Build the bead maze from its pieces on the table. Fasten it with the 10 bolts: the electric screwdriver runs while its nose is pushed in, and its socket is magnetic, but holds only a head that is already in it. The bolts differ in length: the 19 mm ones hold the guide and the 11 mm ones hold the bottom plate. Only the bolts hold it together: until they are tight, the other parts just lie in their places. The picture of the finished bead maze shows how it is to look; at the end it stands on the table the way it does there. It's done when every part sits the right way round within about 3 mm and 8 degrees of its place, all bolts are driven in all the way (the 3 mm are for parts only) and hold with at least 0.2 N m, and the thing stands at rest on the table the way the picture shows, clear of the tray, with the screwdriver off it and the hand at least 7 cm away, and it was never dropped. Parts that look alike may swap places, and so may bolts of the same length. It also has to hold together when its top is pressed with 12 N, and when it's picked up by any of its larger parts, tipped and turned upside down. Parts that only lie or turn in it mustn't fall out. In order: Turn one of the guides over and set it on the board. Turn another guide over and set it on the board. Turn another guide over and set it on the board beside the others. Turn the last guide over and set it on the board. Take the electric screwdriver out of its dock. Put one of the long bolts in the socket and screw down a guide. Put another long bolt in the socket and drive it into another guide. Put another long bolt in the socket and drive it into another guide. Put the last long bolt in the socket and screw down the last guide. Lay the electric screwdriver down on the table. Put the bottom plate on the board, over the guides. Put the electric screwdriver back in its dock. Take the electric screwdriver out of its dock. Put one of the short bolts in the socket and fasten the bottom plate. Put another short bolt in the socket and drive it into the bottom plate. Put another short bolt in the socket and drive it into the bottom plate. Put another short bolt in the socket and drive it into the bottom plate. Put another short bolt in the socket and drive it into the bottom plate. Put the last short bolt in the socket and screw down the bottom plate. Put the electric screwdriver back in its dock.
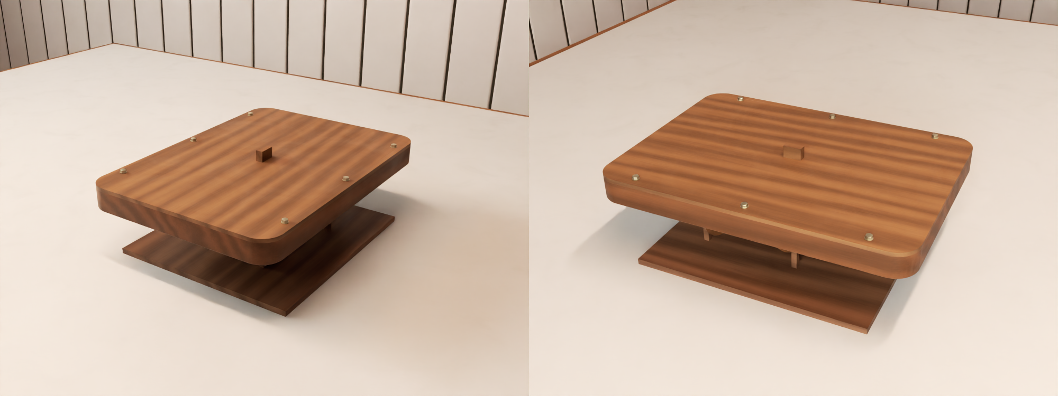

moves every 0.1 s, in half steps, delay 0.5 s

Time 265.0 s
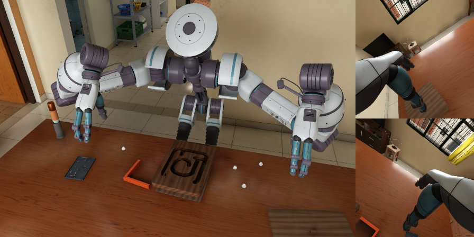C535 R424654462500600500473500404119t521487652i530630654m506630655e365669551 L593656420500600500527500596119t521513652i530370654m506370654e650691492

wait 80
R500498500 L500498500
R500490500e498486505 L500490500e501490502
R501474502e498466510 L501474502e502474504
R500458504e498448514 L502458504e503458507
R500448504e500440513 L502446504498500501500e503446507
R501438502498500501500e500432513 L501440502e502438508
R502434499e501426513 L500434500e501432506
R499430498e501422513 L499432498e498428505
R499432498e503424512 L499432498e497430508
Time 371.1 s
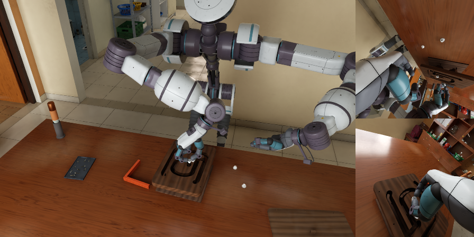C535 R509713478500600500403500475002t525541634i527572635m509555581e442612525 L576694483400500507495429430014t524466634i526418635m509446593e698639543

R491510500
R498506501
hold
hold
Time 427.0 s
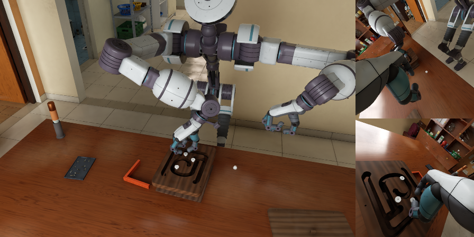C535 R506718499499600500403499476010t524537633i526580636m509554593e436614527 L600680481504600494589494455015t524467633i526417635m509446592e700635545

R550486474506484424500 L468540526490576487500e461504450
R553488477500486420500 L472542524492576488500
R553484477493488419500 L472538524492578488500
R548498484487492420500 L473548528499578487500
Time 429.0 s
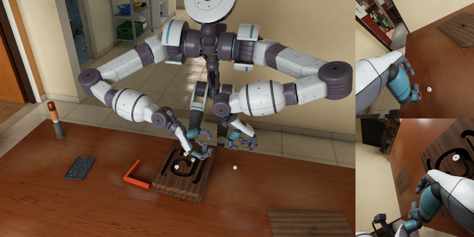C535 R536698487600500493495570429016t524533633i525584636m509554593e391668576 L571723506493600495400493504015t524467633i526417635m509446592e651630497

L501526502
Rt502497501 L499510498
Rt502496501
Rt501496501
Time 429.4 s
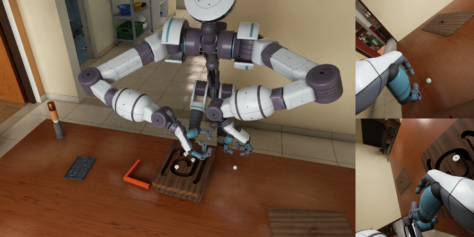C535 R536698487600500493495570429015t523534633i525584636m509554593e391667576 L569732509500600500404500528015t524467633i526417635m509446592e639630491

Rt500496501
hold
hold
hold
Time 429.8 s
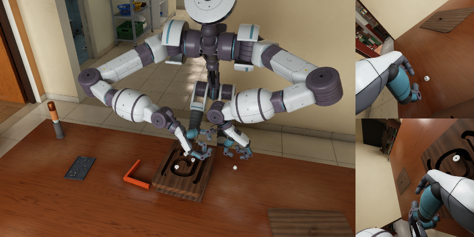C535 R536698487600500493496570429014t524535633i525584636m509554593e390668576 L569737509497600499404498529015t524467633i526417635m509446592e639633491

R503498501
hold
Rt499497501
hold
Rt499497500
Rt499498500
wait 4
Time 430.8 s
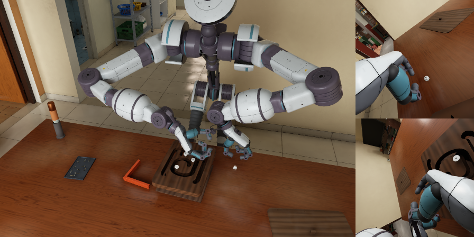C535 R536698487600500494496570429017t525532633i525584636m509554593e390668576 L569737509497600499404498529015t524467633i526417635m509446592e639633491

Rt499499500
hold
hold
hold
hold
Rt499498501
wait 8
Rt498499500
hold
hold
Rt499499500
Rt499499499
hold
hold
Rt500498500
hold
hold
hold
hold
hold
Rt499498500
Rt499497500
hold
hold
hold
hold
Rt500497500
hold
hold
hold
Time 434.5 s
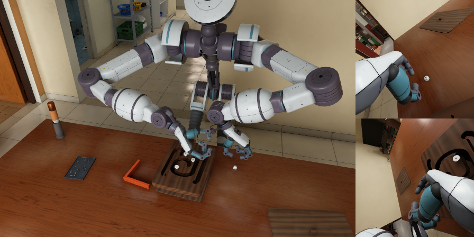C535 R536698487600500494496570429017t524531631i525584636m509554593e390668576 L569737509497600498404498529015t524467633i526417635m509446592e638633491

hold
Rt499497501
hold
hold
hold
Rt499497500
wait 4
Rt499497501
hold
hold
Rt498497500
hold
Rt498496501
hold
Rt499496501
Rt499498500
Rt499497500
Rt498497500
Rt499498500
Rt499498500
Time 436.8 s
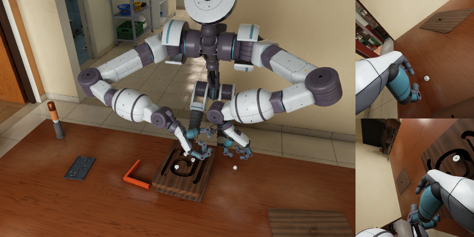C535 R536698487600500494496571429024t523525632i525584636m509554593e390667576 L569737509498600498404498530015t524467633i526417635m509446592e638633491

hold
hold
Rt498498500
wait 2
Rt499498500
Rt500498501
Rt501498501
Rt502498501
Rt501498500
hold
Rt499499500
Rt499499500
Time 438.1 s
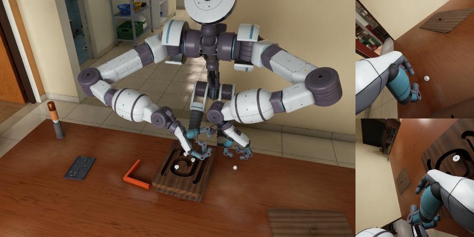C535 R536698487600500494496571429026t523523632i525584636m509554593e390668576 L569737509498600499404499529015t524467633i526417635m509446592e638633491

Rt500499500
hold
Rt499499500
R500500500t499497502
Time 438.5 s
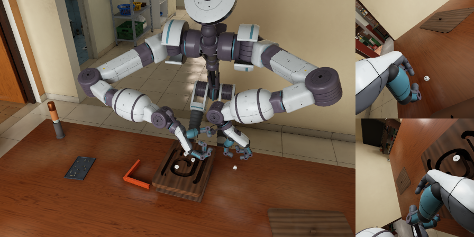C535 R536698487600500494496570429027t526521632i525584636m509554593e390668576 L569737509498600499404499529015t524467633i526417635m509446592e638633491

R485500501t499498501
R465500501t500500501
R442500503t498506500e471448531
R427500505t498510500
R432498505t498510500
R449500504t499508500e479452525
R474498501t500504499
